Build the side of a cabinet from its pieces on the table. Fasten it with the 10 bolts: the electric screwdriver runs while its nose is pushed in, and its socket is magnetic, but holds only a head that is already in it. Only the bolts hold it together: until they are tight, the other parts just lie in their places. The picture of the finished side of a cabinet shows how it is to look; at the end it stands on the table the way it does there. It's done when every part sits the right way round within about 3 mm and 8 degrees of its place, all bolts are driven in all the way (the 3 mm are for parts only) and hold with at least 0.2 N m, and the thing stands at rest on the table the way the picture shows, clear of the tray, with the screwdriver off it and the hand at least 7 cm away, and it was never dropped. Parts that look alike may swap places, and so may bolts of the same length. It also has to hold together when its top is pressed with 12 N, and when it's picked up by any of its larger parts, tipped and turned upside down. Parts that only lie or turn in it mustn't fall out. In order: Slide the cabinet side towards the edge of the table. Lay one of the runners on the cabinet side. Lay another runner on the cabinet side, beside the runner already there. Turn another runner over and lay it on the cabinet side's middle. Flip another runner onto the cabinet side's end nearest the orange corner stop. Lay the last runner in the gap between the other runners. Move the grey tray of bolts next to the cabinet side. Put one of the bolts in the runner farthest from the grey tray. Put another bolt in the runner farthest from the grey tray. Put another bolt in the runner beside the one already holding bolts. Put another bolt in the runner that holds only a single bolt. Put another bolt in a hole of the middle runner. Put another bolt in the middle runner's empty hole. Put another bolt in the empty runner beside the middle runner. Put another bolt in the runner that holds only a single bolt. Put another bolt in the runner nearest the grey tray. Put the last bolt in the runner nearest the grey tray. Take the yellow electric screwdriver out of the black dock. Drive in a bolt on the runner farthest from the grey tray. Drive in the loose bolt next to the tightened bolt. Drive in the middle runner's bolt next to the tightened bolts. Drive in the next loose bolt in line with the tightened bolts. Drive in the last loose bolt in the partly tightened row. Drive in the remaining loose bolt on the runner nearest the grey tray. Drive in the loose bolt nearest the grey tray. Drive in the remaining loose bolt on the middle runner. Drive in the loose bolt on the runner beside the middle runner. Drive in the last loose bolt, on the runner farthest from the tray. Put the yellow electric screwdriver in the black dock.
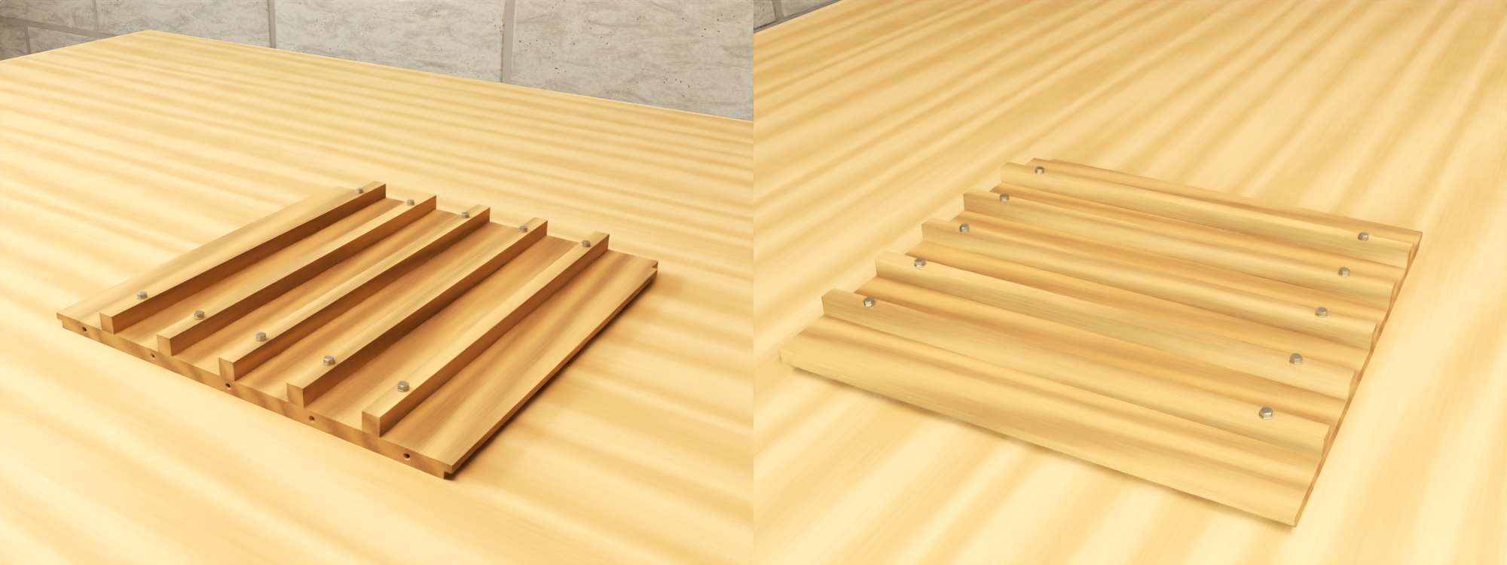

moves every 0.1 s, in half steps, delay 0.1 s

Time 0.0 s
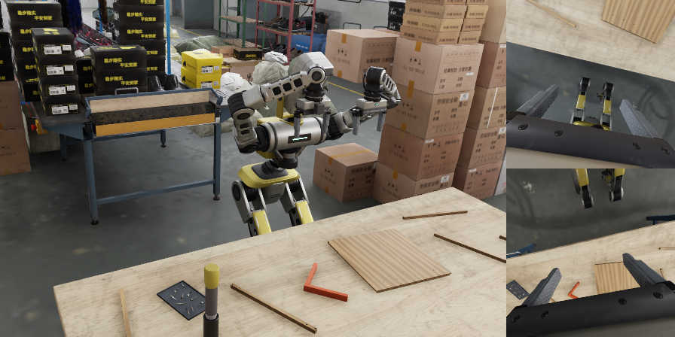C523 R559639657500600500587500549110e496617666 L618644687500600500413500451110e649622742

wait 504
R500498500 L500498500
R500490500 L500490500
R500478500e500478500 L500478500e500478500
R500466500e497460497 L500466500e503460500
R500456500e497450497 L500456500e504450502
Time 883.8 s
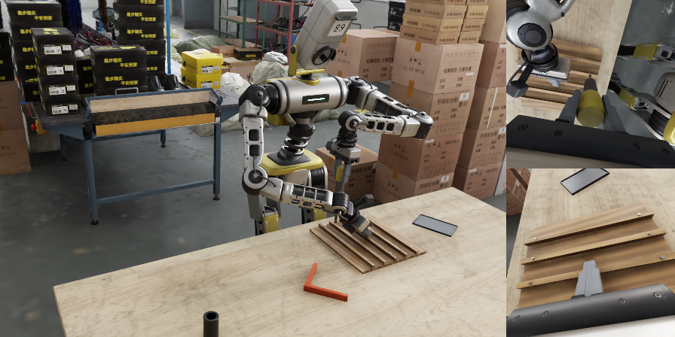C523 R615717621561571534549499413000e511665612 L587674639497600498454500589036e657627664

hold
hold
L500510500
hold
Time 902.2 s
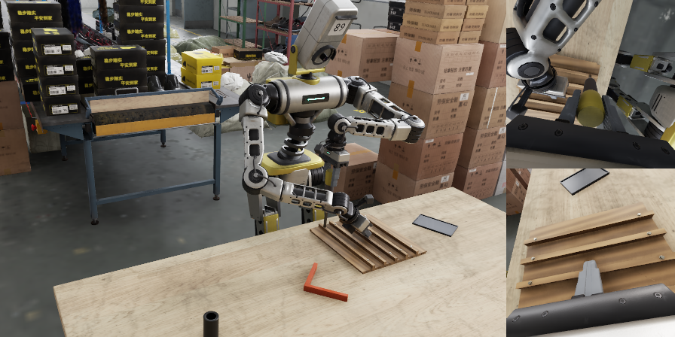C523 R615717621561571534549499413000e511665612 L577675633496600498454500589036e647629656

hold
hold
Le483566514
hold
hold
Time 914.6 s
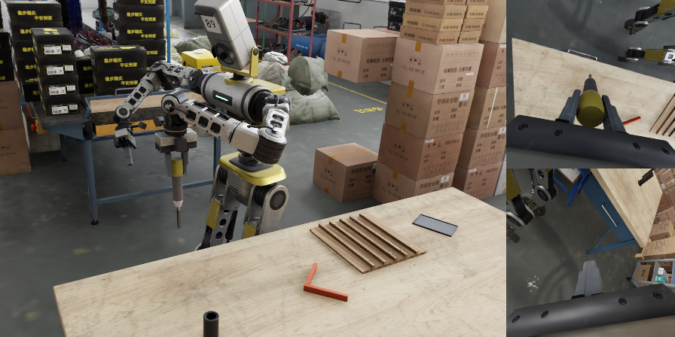C523 R387688685526572435488436424000e406614775 L448647577500600501586499550036e517614559

R498498477500492500500 L523498492500492500500 B531499461
R499498473500492500500 L530496488499492501500 B523500471
R499498470500492500500 L533496485499492501500 B515500482
R498498466499492501500 L533496485500492500500 B506500492
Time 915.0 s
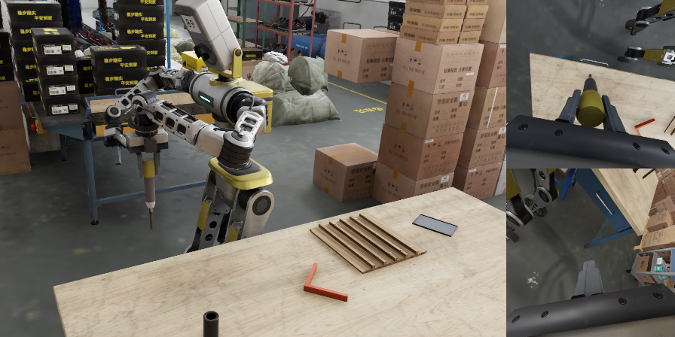C523 R376688684523571434484436425000e404620775 L431647573500600500589500545036e495614548

R498500466499492501500 L533498485500492500500
R501498475501492501500 L529496489500492500500
R500500483 L517496492
R497502491500498500500
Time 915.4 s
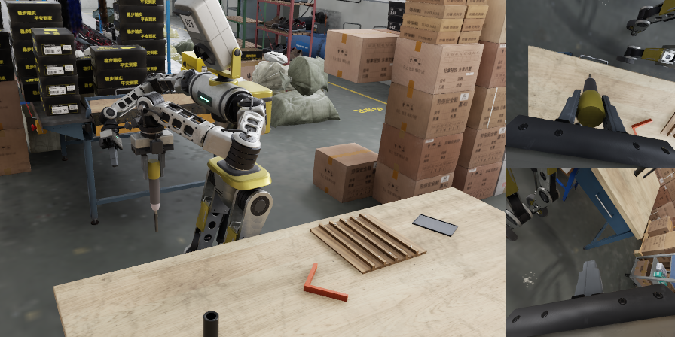C523 R375687679526572435489436424000e401627771 L436647570500600501587500550036e500614547

L501498499
R500498500 L503498500500498500500
hold
hold
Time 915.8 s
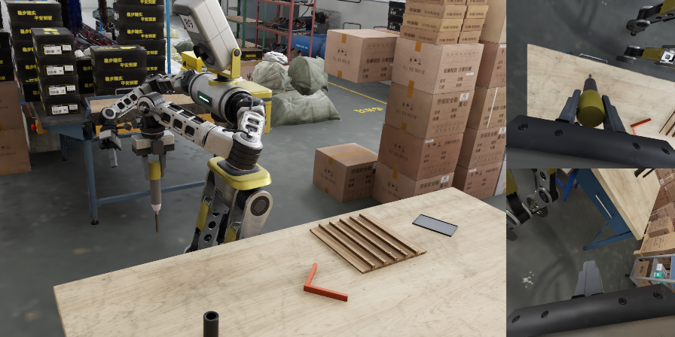C523 R375687678526572435489436424000e400628770 L437647570500600501586499551036e501614547

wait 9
L501498499
L509494489e516490499
L518490472
L529486450e545484498
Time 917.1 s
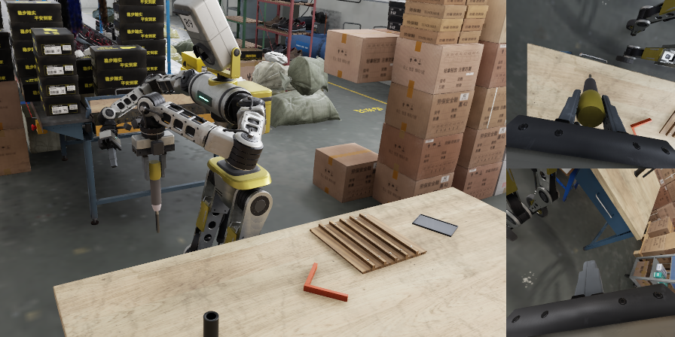C523 R375687678526572435489436424000e400627770 L438646568500600501586499551036e504613546

L541484430
L548480420501500501500
L553480416
L556488413500502500500
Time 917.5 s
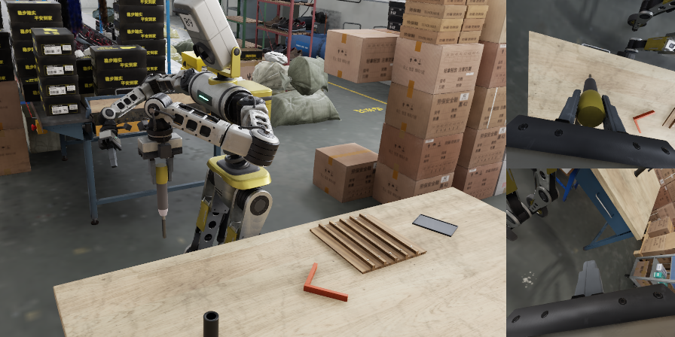C523 R375687678526572435489436424000e400627770 L447643553500600502586499551036e517611547

L554492412
L551496415
L547496419500500500500
L548494418
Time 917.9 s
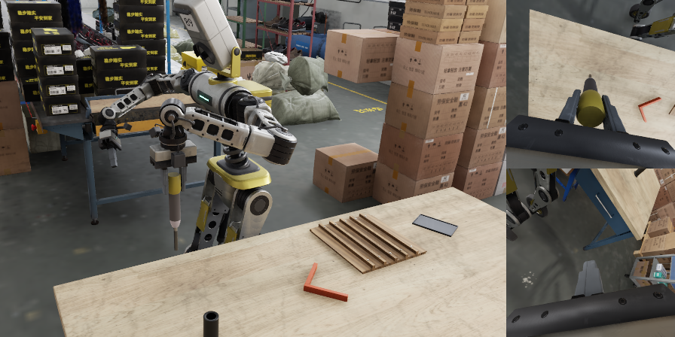C523 R375687678526572435489436424000e400627770 L457642536499600502587499550036e524610549

L553494416
L554500415500500500500
L554506415501502501500
L553512416
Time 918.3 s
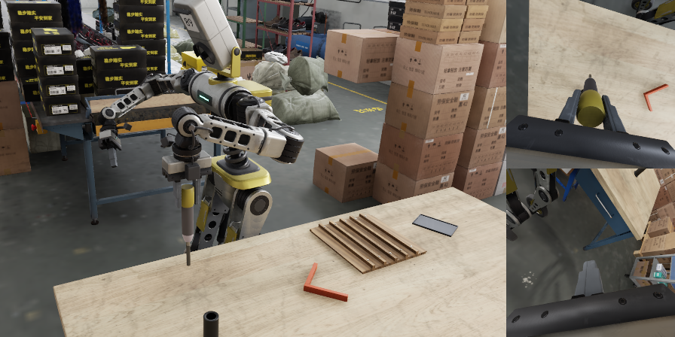C523 R375687678526572435489436424000e400627770 L468642517499600503587499550036e528610550

L550516419
L547516419
L544514422
L534512437
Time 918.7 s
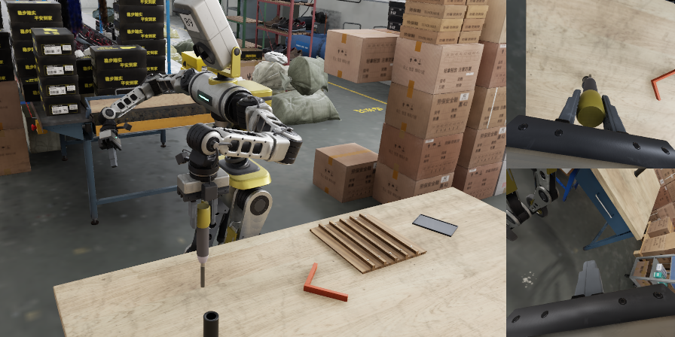C523 R375687678526572435489436424000e400627770 L480645499498600504587500549036e526610549

L522510454
L509508475499502501500
L500512492
L497524497500500500500
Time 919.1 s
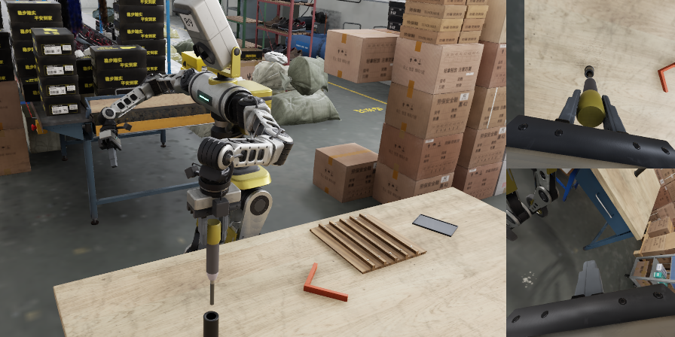C523 R375687678526572435489436424000e400627770 L486648488498600503587500549036e521610548

L500536497
L499544499
L500544500
L500546500
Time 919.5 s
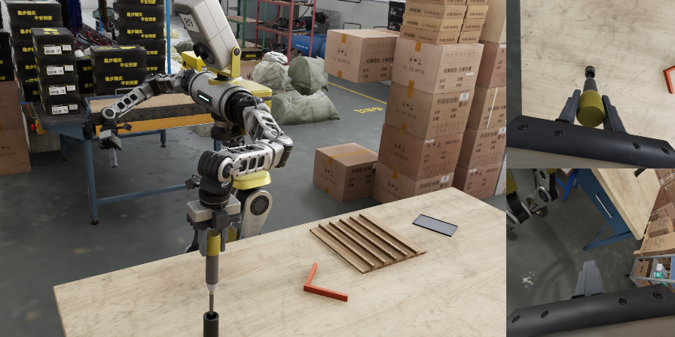C523 R375687678526572435489436424000e400627770 L486656487498600504587500548036e521613548

L501548499
L501548499
L500546500
L500542503
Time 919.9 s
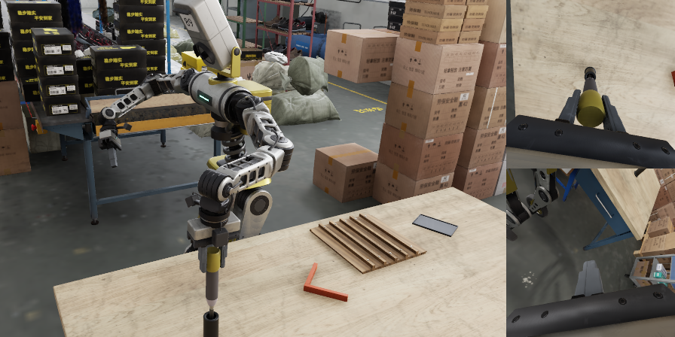C523 R375687678526572435489436424000e400627770 L486669487498600504587500549036e522616548

L500536503
L500528503
L500520503
L500512500
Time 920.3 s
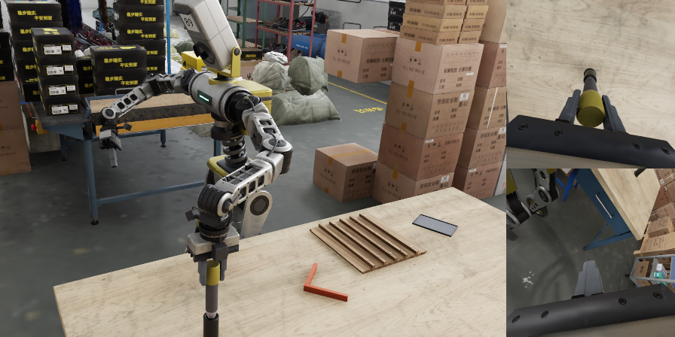C523 R375687678526572435489436424000e400627770 L486676487498600504587500549036e522618549

L500506500
hold
hold
hold
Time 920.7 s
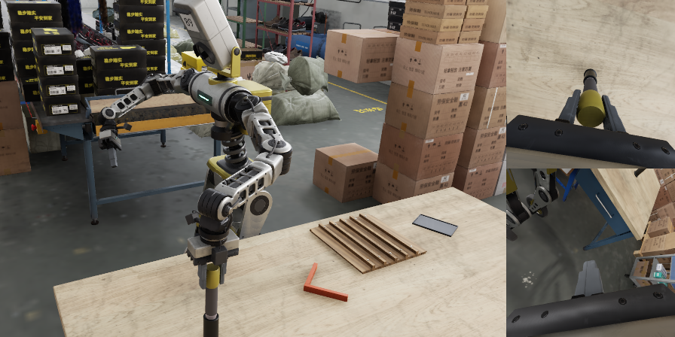C523 R375687678526572435489436424000e400627770 L485678488497600503587501549036e522618549

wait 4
L500504500500500500526
hold
hold
hold
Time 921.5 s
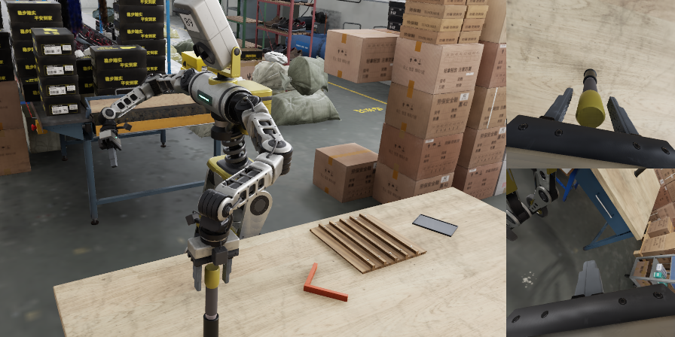C523 R375687678526572435489436424000e400627770 L486678488497600503587501549062e522618549

L499498501
L500494500
L501486499
L501472499
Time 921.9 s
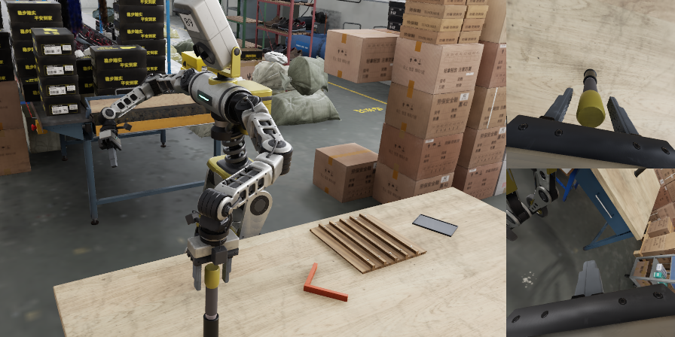C523 R375687678526572435489436424000e400627770 L486677488497600503587501549062e522618549

L499458499
L499448499
L499442499
L501444499
